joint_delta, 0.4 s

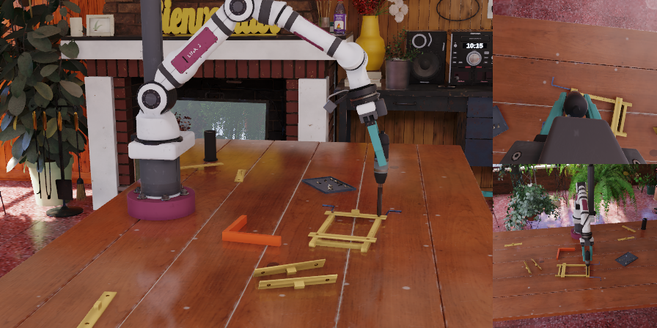R joints 0 39 81 -13 48 -12, 542 -3 153, 30 -1 -95, 0 -100 0, 33. Camera 556 -1611 514, -20 95 -23, 98 20 -1

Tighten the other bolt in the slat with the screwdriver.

R500503504503491502468
